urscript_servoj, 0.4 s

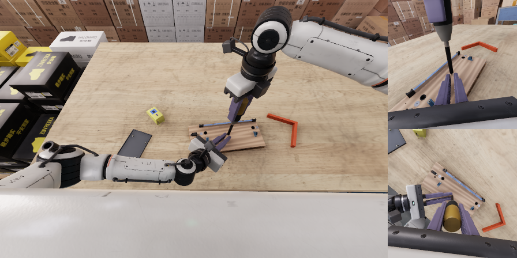R joints 79 36 -79 105 82 -96 31, 443 -136 195, 1 1 -100, 59 -80 0, 34. L joints 41 18 -98 98 -27 -46 -97, 433 -126 47, 67 -60 -43, -67 -75 0, 10. Torso joints 407. Base. Camera 138 1 600, 52 1 -86, 1 -100 0
servoj([1.3796, 0.6233, -1.3871, 1.8280, 1.4304, -1.6684, 0.5460]) # right
rq_move(188) # right
servoj([0.7138, 0.3144, -1.7112, 1.7083, -0.4780, -0.8108, -1.6859]) # left
rq_move(235) # left
set_torso([0.407])
set_base([0.000, 0.000, 0.0000])

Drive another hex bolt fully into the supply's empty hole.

servoj([1.3954, 0.6195, -1.3751, 1.8286, 1.4474, -1.6866, 0.5503]) # right
rq_move(207) # right
servoj([0.7034, 0.3428, -1.7105, 1.7589, -0.4827, -0.8345, -1.6848]) # left
set_base([0.000, 0.000, -0.0005])
